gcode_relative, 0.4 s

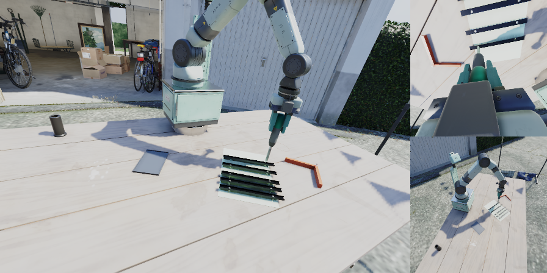R 424 172 181, 0 0 -100, -57 -82 0, 34. Camera 861 -373 451, -77 43 -47, 43 90 11

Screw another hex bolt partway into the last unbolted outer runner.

G91 G1 X1.1 Y0.0 Z-8.9 A0.0 B0.0 C0.0 S0.4
